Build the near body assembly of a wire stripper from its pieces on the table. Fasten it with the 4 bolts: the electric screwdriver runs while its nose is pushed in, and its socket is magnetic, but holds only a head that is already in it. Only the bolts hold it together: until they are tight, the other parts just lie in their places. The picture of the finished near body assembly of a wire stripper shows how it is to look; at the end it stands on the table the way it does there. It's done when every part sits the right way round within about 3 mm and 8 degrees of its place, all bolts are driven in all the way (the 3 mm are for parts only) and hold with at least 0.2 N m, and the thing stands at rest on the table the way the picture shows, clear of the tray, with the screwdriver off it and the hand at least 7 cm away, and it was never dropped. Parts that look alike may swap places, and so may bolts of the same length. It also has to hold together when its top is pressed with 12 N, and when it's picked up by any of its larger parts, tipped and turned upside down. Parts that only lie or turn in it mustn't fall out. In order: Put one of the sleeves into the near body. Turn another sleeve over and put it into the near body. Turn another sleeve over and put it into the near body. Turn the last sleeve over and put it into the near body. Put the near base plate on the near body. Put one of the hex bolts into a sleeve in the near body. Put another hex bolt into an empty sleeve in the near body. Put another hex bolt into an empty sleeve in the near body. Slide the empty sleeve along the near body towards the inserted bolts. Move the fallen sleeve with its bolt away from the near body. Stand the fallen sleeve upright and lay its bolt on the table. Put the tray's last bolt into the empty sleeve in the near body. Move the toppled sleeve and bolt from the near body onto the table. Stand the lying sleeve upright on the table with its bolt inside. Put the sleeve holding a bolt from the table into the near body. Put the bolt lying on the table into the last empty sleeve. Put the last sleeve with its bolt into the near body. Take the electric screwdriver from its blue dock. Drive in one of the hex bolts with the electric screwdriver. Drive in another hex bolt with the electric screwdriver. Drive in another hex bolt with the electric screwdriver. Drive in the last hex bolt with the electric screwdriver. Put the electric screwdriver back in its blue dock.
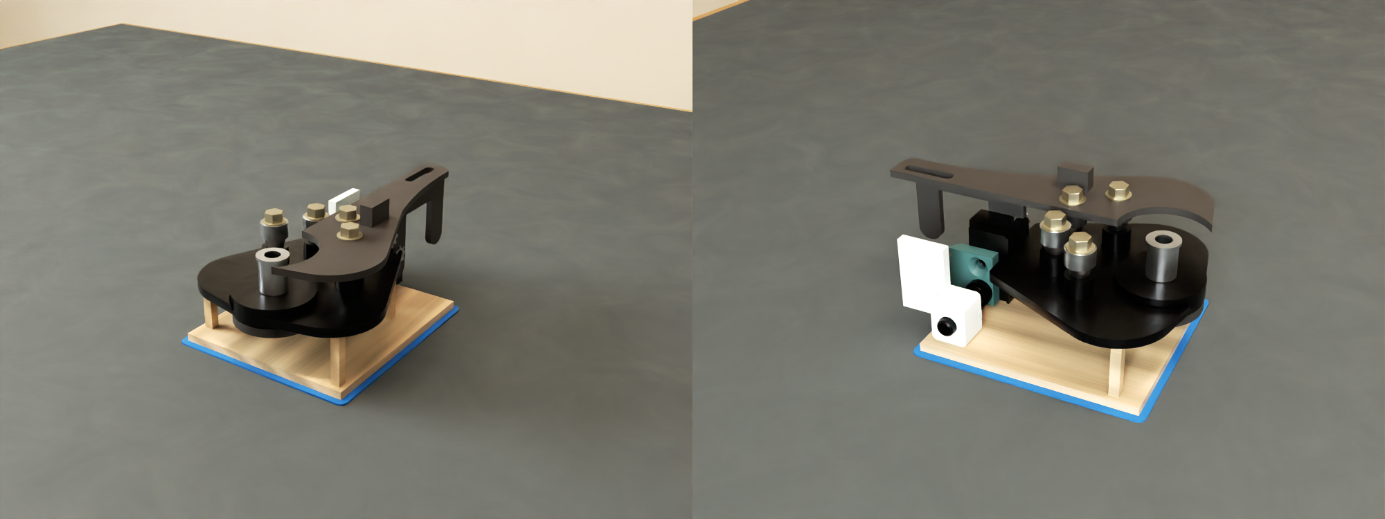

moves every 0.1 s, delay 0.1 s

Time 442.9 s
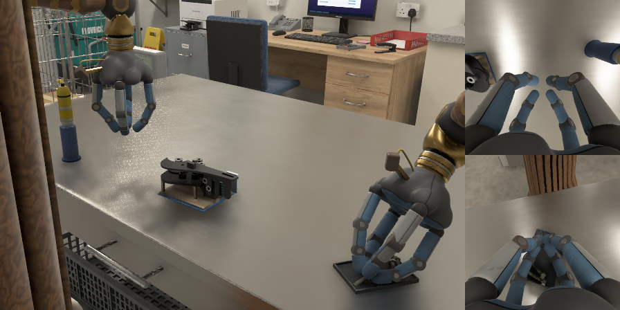C522 R556617417444572460501550587006t500491679i512502680m502517678r483498678e581500365 L437597531500600500400500492028t500524679i524500679m500476679r477501679e347504482

R498494499
R498492499
R499491499r502501499
R499490500
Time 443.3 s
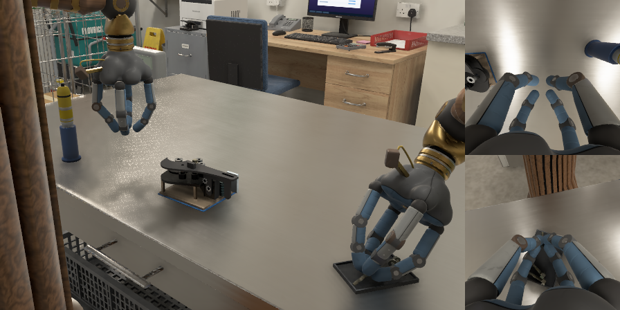C522 R556615417444572460501550587006t500491679i511502680m501517678r482499678e581499364 L437597531500600500400500492028t500524679i524500679m500476679r477501679e347504482

R498491500
R499492500
hold
R499498499
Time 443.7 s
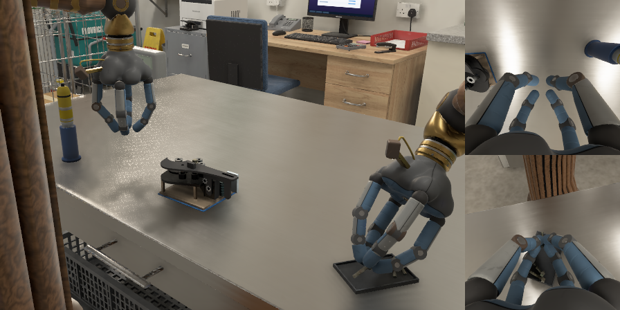C522 R556611417444572460501549587006t500491679i511502680m501517678r482499678e582497363 L437597531500600500400500492028t500524679i524500679m500476679r477501679e347504482

hold
hold
hold
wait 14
R498491500
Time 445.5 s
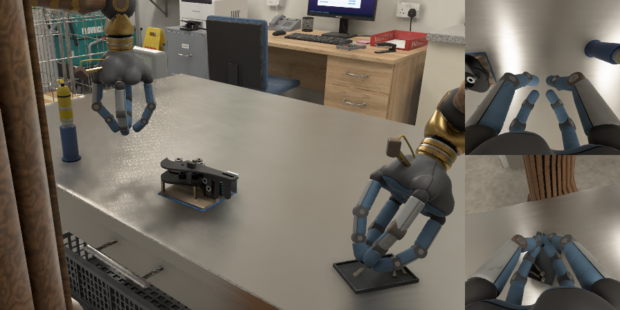C522 R556611417444572460501550587006t500491679i511502680m501517678r482499678e582497363 L437597531500600500400500492028t500524679i524500679m500476679r477501679e347504482

R495482503501500500500e505490499
R486478511504499496500
R474480520508497490500
R465482527511496487500
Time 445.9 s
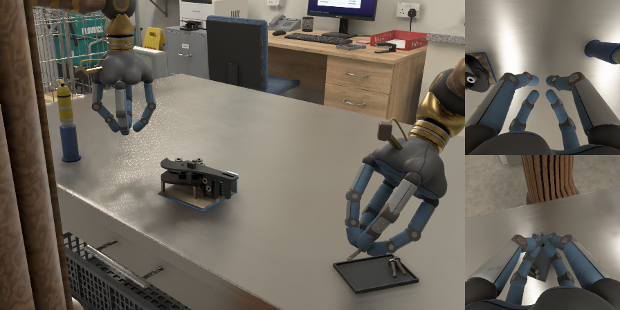C522 R550604422450578463503544590006t500491679i511502680m501517678r482499678e585492360 L437597531500600500400500492028t500524679i524500679m500476679r477501679e347504482

R462482531511496487500
R462481531511496487500
R463480530511496487500
R462482530512496487500
